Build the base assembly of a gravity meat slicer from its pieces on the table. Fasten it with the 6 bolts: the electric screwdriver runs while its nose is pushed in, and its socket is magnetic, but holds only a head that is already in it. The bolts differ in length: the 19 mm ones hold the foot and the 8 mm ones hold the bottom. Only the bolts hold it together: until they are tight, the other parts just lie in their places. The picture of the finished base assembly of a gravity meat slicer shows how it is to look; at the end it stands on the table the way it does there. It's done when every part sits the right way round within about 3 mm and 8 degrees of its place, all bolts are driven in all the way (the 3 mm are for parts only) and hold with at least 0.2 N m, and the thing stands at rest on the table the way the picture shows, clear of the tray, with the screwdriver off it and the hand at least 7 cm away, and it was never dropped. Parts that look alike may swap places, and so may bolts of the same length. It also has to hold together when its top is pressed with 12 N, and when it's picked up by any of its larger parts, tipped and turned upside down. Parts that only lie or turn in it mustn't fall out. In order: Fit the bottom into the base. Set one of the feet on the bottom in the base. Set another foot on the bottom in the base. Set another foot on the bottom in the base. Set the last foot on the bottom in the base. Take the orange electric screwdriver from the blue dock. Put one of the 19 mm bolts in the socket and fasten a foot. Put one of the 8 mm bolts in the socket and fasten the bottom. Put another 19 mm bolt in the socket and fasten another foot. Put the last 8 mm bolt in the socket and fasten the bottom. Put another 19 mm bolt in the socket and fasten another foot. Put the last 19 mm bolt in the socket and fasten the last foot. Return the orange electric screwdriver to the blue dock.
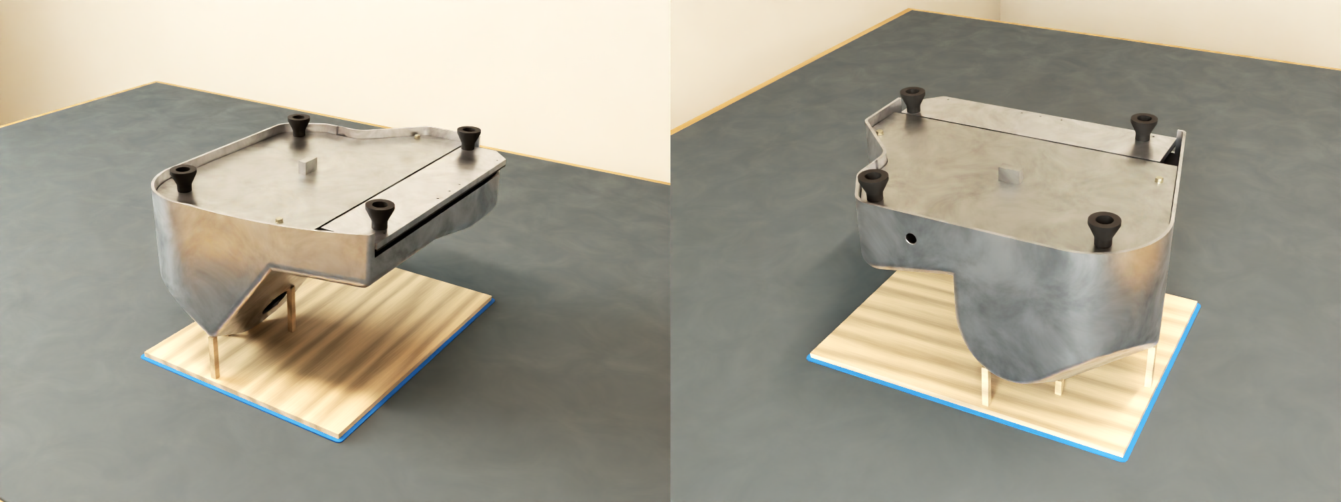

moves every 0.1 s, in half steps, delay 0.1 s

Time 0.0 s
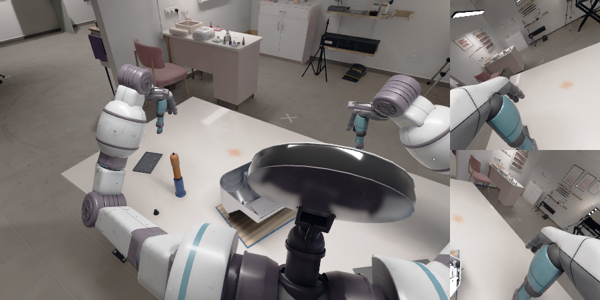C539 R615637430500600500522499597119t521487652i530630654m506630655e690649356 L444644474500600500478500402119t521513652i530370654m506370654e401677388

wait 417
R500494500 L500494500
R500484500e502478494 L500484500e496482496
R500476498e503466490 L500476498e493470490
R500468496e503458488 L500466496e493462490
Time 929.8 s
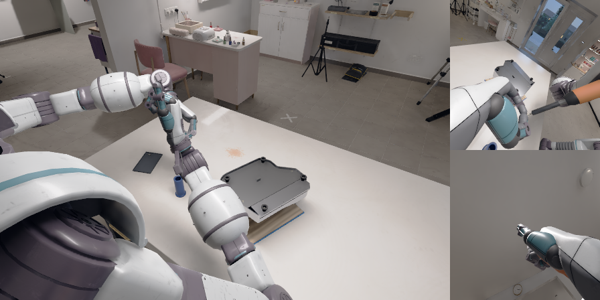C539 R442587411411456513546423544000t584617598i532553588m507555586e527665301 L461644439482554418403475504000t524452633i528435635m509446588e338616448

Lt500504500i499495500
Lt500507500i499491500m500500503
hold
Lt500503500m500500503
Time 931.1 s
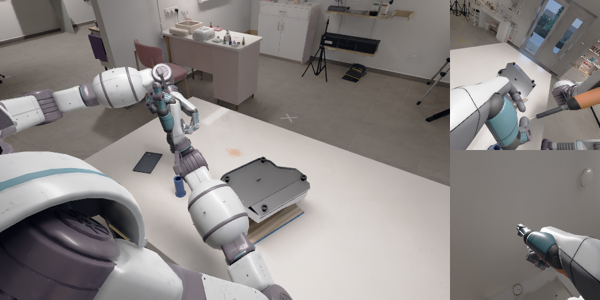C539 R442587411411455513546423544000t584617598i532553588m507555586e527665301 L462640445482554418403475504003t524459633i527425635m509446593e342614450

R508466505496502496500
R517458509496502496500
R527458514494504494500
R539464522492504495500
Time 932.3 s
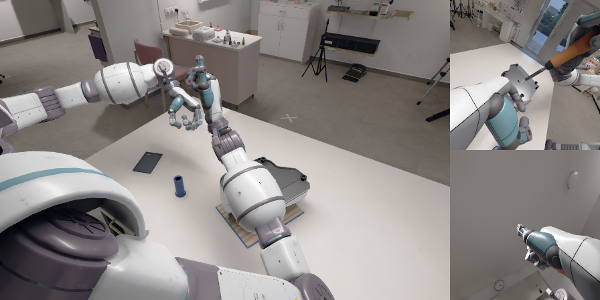C539 R472580429411463528546430554000t584617598i532553588m507555586e544651301 L465637446483559421404472500003t524459633i527425635m509446593e344612451

R583534547486508499500 L552508473531486508500
R585534547486508501500 L560518466537482510500e523476515
R583536547484508501500 L564532462541482510500
R581538547484510503500 L564544458543482509500
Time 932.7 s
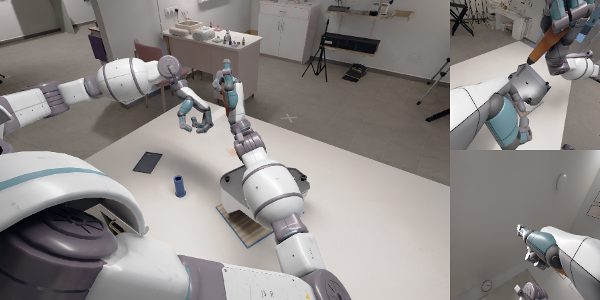C539 R491588440413465536550436559000t584617598i532553588m507555586e549645300 L476640442486573434407468484003t524459633i527425635m509446593e348608454

R579538545482510503500 L561552456545480509500
R579540545480510505500 L557556456543480509500
R577536543480512505500 L552554459539484510500
R571542542482512507500 L546550463535486508500
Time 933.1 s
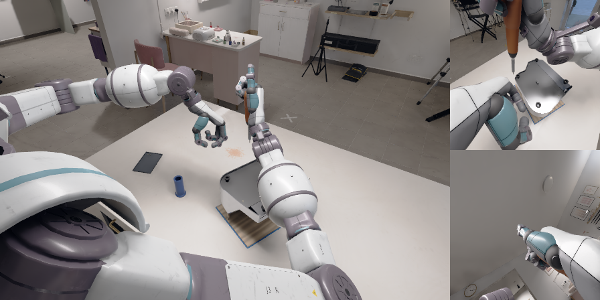C539 R509596451417467545556446563000t584617598i532553588m507555586e552642301 L489651434486589457413468462003t524459633i527425635m509446593e359607456

R562542536484510505500 L536542470530488506500
R550542531486508505500 L524534474524490507500
R536538524488506503500 L515524481518492505500
R523536517492504502500 L509516487512496501500
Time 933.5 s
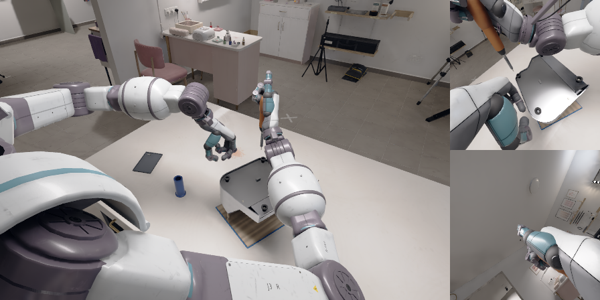C539 R523605459422468554563456564000t584617598i532553588m507555586e552641303 L498661428484596475419473448003t524459633i527425635m509446593e372610455

R513528509494504500500 L504508494506498500500
R504524506
R502516502
R500510500
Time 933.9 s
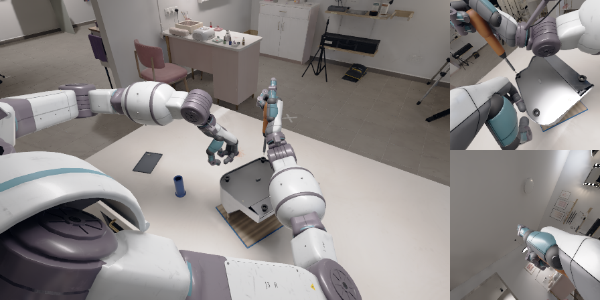C539 R527612462424469557565460565000t584617598i532553588m507555586e551642304 L499663427484597480421475445003t524459633i527425635m509446593e375611455

hold
hold
hold
R498498500498500498500
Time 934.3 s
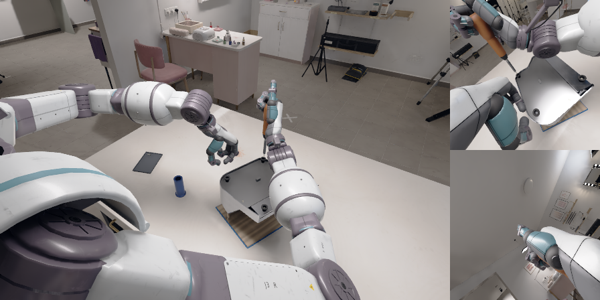C539 R527614462424469557565460565000t584617598i532553588m507555586e551642304 L499663427484597480421475445003t524459633i527425635m509446593e375611455

hold
R500498500
hold
hold
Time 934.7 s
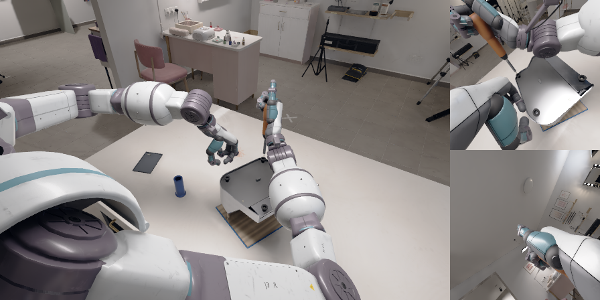C539 R527614462424469557565460565000t584617598i532553588m507555586e551642304 L499663427484597480421475445003t524459633i527425635m509446593e375611455

hold
hold
hold
hold
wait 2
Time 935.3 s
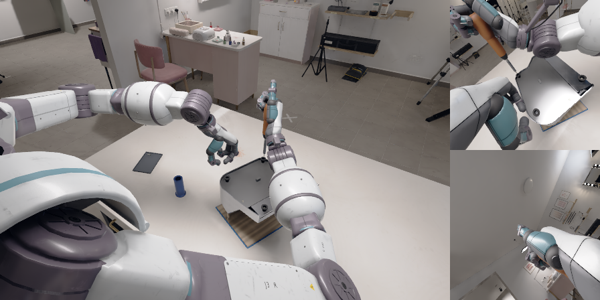C539 R527614462424469557565460565000t584617598i532553588m507555586e551642304 L499663427484597480421475445003t524459633i527425635m509446593e375611455

hold
hold
hold
hold
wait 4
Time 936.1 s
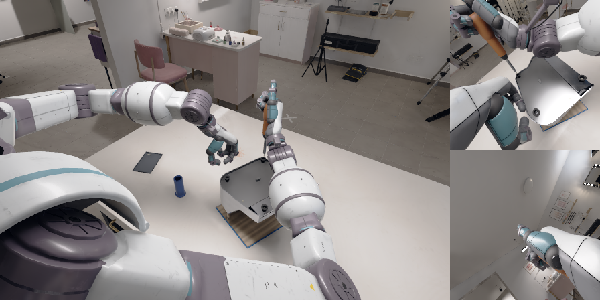C539 R527614462424469557565460565000t584617598i532553588m507555586e551642304 L499663427484597480421475445003t524459633i527425635m509446593e375611455

hold
hold
hold
hold
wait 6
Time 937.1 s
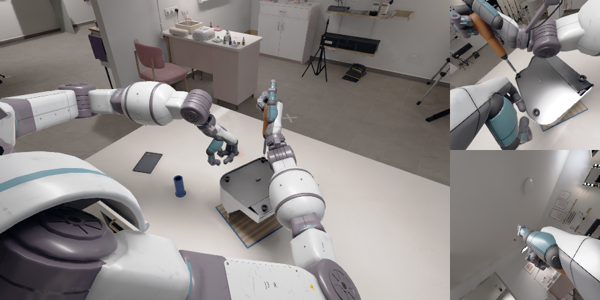C539 R527614462424469557565460565000t584617598i532553588m507555586e551642304 L499663427484597480421475445003t524459633i527425635m509446593e375611455

hold
hold
hold
hold
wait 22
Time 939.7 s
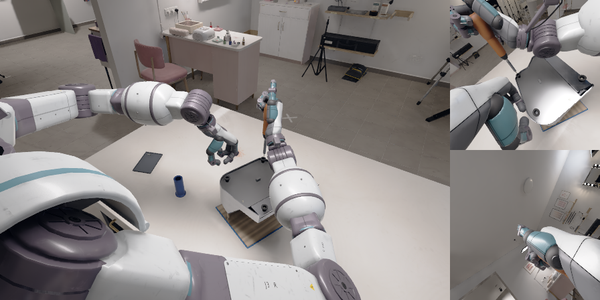C539 R527614462424469557565460565000t584617598i532553588m507555586e551642304 L499663427484597480421475445003t524459633i527425635m509446593e375611455

hold
hold
hold
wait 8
L500502500
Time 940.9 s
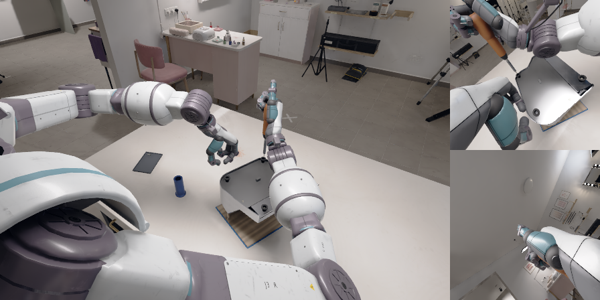C539 R527614462424469557565460565000t584617598i532553588m507555586e551642304 L499663427484597480421475445003t524459633i527425635m509446593e375611455

L502504508496500500500
R498500500 L507508516490500503500e500496500
R498504500 L512514529482500503500
R498504498 L519522541476500503500
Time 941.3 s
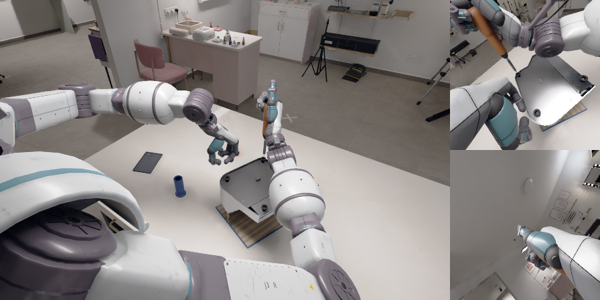C539 R527614462424469557565460565000t584617598i532553588m507555586e551642304 L500664429483595475421472446003t524459633i527425635m509446593e375611455

R498508498 L523532555468500504500
L528534566460500504500
L533536574456498505500
L535544578452498505500
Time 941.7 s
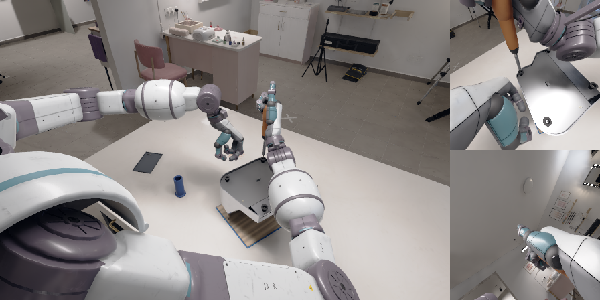C539 R526615461424469557565460565000t584617598i532553588m507555586e550642303 L505670441479585452422456456003t524459633i527425635m509446593e379614454

L533544576454498505500
R500500500 L530540570460498506500
L526534559466500506500
L521528549472500504500
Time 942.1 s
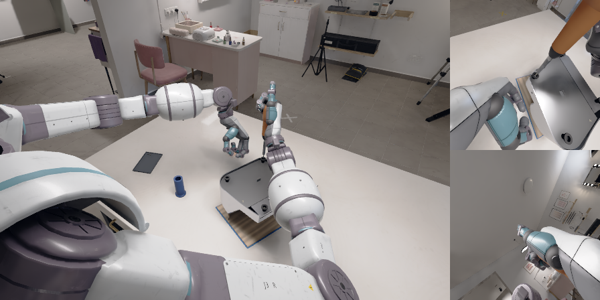C539 R526615462424469557565460565000t584617598i532553588m507555586e550642303 L512678455476563426425440473003t524459633i527425635m509446593e396619449

L516522539478498503500
L512516527486500503500
L507510516492500500500
hold
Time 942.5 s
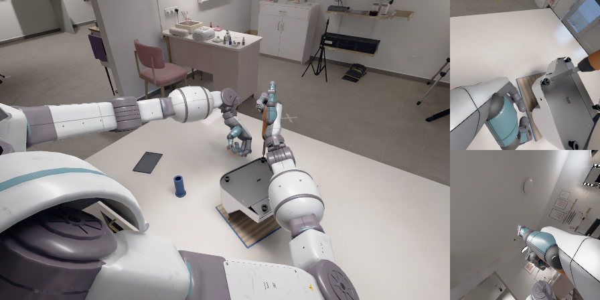C539 R526615462424469557565460565000t584617598i532553588m507555586e550642303 L515682462475550417426435483003t524459633i527425635m509446593e414619443

hold
hold
hold
L500500500
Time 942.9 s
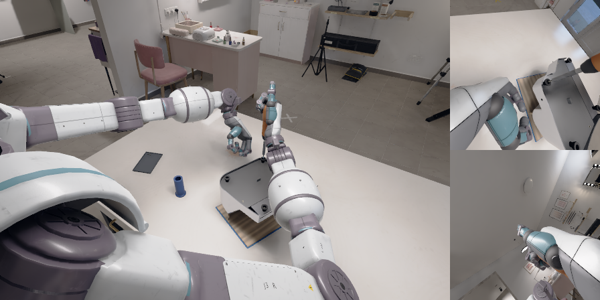C539 R526615462424469557565460565000t584617598i532553588m507555586e550642303 L515682463475550417426435483003t524459633i527425635m509446593e416618442

hold
hold
hold
hold
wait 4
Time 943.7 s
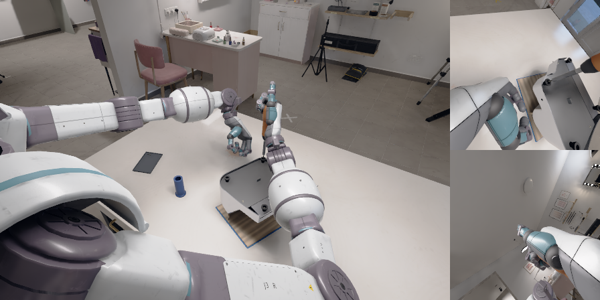C539 R526615462424469557565460565000t584617598i532553588m507555586e550642303 L515682463475550417426435483003t524459633i527425635m509446593e416618442

hold
hold
hold
hold
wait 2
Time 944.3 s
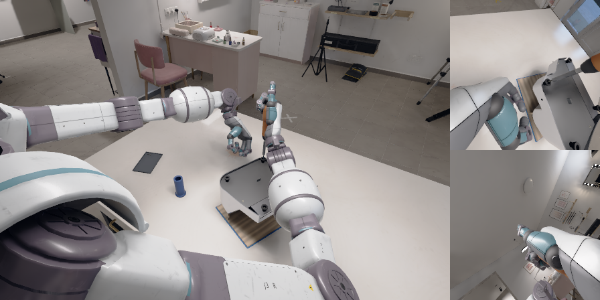C539 R526615462424469557565460565000t584617598i532553588m507555586e550642303 L515682463475550417426435483003t524459633i527425635m509446593e416618442

hold
hold
hold
hold
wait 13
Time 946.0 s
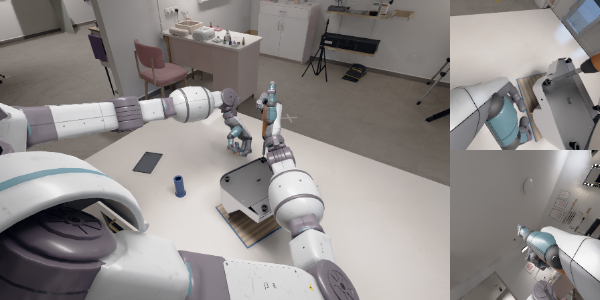C539 R526615462424469557565460565000t584617598i532553588m507555586e550642303 L515682463475550417426435483003t524459633i527425635m509446593e416618442

hold
hold
hold
hold
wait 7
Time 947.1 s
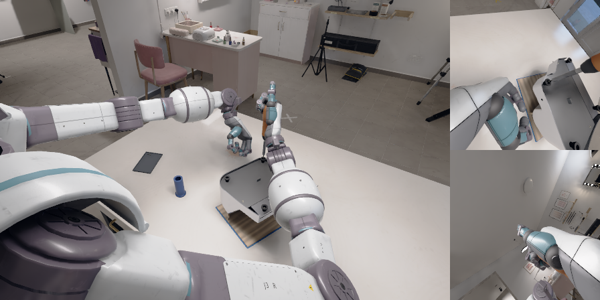C539 R526615462424469557565460565000t584617598i532553588m507555586e550642303 L515682463475550417426435483003t524459633i527425635m509446593e416618442

hold
hold
hold
hold
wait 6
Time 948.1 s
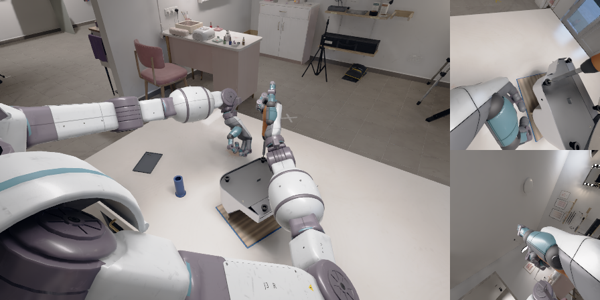C539 R526615462424469557565460565000t584617598i532553588m507555586e550642303 L515682463475550417426435483003t524459633i527425635m509446593e416618442

hold
hold
hold
hold
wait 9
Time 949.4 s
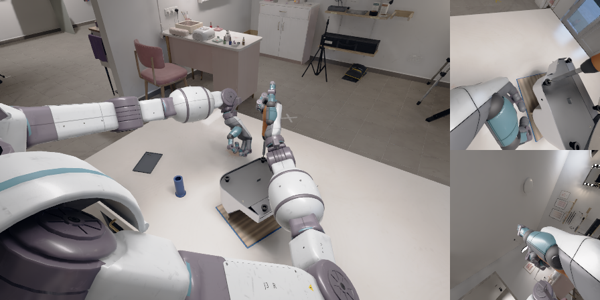C539 R526615462424469557565460565000t584617598i532553588m507555586e550642303 L515682463475550417426435483003t524459633i527425635m509446593e416618442

hold
hold
hold
hold
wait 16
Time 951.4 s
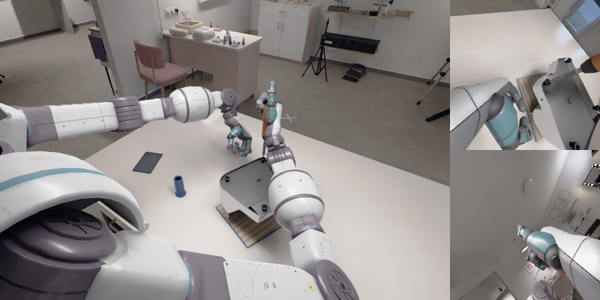C539 R526615462424469557565460565000t584617598i532553588m507555586e550642303 L515682463475550417426435483003t524459633i527425635m509446593e416618442

hold
hold
hold
hold
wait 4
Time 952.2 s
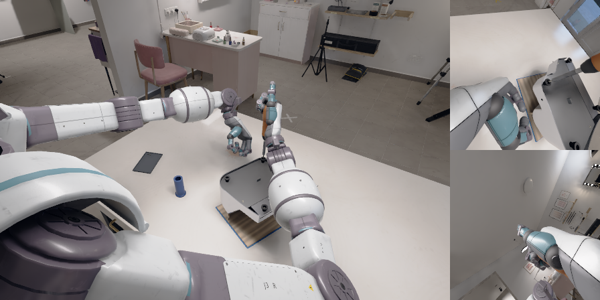C539 R526615462424469557565460565000t584617598i532553588m507555586e550642303 L515682463475550417426435483003t524459633i527425635m509446593e416618442

hold
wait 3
R500502500
R498506500
R498510498
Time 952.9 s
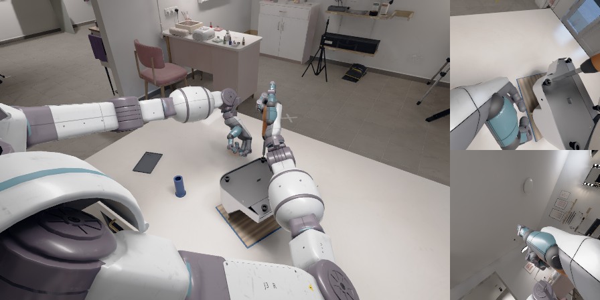C539 R526615462424469557565460565000t584617598i532553588m507555586e550642303 L515682463475550417426435483003t524459633i527425635m509446593e416618442

R498508498
hold
hold
hold
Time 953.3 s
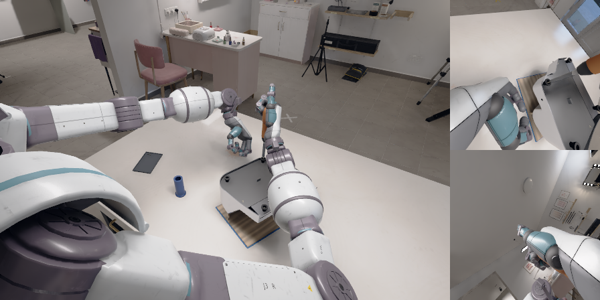C539 R526617461424469557565460565000t584617598i532553588m507555586e550643303 L515682463475550417426435483003t524459633i527425635m509446593e416618442

hold
L500500500
hold
hold
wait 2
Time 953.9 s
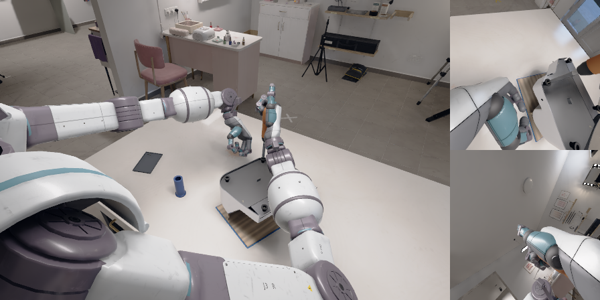C539 R526617461424469557565460565000t584617598i532553588m507555586e550643303 L515682463475550417426435483003t524459633i527425635m509446593e416618442

hold
hold
hold
hold
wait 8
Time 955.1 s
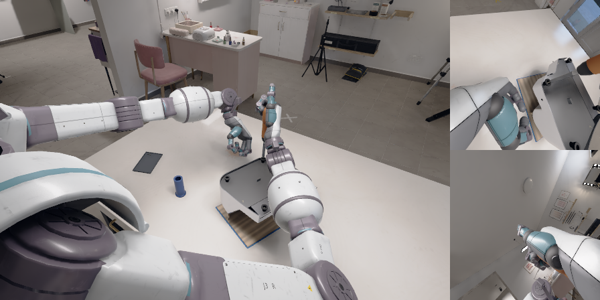C539 R526617461424469557565460565000t584617598i532553588m507555586e550643303 L515682463475550417426435483003t524459633i527425635m509446593e416618442

hold
hold
hold
hold
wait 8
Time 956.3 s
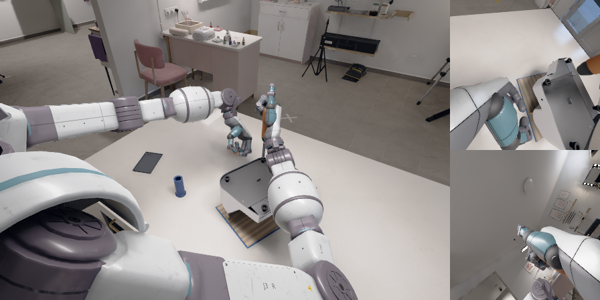C539 R526617461424469557565460565000t584617598i532553588m507555586e550643303 L515682463475550417426435483003t524459633i527425635m509446593e416618442

hold
hold
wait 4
R500500500
hold
